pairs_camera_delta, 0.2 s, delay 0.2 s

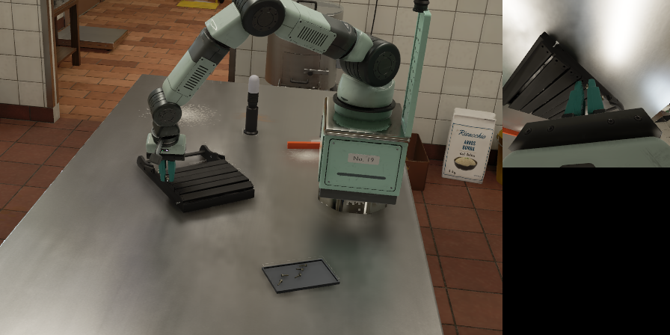R -218 19 1840, -5 73 68, -100 -5 -2, 11. Camera 874, 6 -90 -42

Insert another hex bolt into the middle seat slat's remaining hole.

position x=+15 y=-22 z=-53 rotation rx=+6.3 ry=-11.3 rz=-14.4
